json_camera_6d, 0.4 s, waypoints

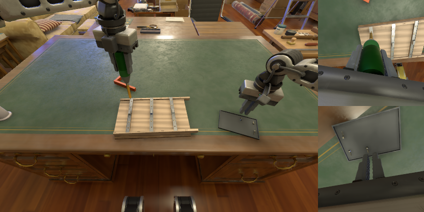R 336 18 518, -2 66 75, -94 -28 22, 8. L -121 -127 447, 0 66 75, 95 24 -20, 37. Base. Head 0 50. Camera 463, 0 -64 -77
{"right": {"position": [0.336, 0.018, 0.518], "rotation": [-0.351, 0.700, -0.622, -0.936, -0.277, 0.217], "gripper": 0.008}, "left": {"position": [-0.121, -0.127, 0.447], "rotation": [0.311, -0.717, 0.624, 0.950, 0.236, -0.203], "gripper": 0.037}, "base": [0.000, 0.000, 0.000], "head": [-0.002, 0.872]}

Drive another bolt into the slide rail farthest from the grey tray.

{"right": {"position": [0.344, 0.032, 0.534], "rotation": [-0.335, 0.717, -0.611, -0.942, -0.258, 0.213], "gripper": 0.009}, "left": {"position": [-0.121, -0.128, 0.445], "rotation": [0.312, -0.717, 0.623, 0.950, 0.235, -0.205], "gripper": 0.000}, "base": [0.000, 0.000, 0.000], "head": [-0.001, 0.872]}
